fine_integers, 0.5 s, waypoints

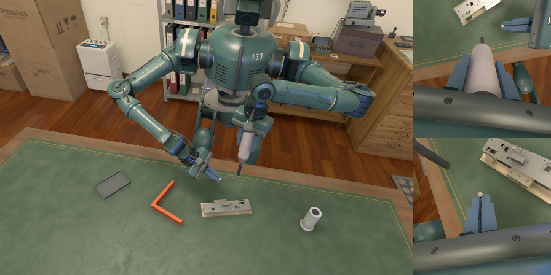R 431 -15 74, 1 76 -65, 88 -31 -35, 2. L 421 63 260, 2 -3 -100, -43 -90 1, 37. Base. Camera 996 1 796, -73 -9 -68, -17 98 6
43113,-1533,7446,-20111,-12072,-5702,157,42084,6319,25968,30457,-6798,440,3748,0,0,0

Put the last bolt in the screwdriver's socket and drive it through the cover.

42220,4808,7246,-16540,-16435,-8510,0,42098,6234,26163,30457,-6819,447,2741,-1,7,0
